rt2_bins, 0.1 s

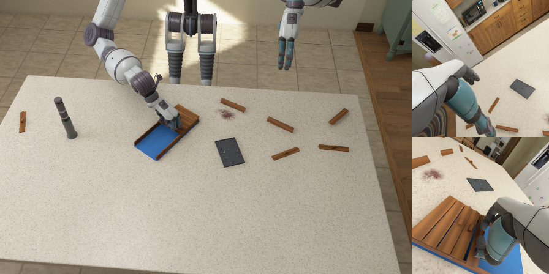R 576 -33 31, -1 1 -100, 56 83 1, 5, tips 24 39 133, 27 74 135, 9 55 92. L 520 417 440, 0 -1 -100, -100 0 0, 119, tips 21 14 152, 30 -130 154, 6 -130 154. Base. Camera 1721 210 1376, -63 -4 -77, -8 100 1

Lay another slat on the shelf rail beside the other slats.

0 128 128 128 128 128 128 255 128 128 128 128 128 128 128 128 128 128 128 128 128 128 128 0 128 128 128 128 128 128 128 128 128 128 128 128
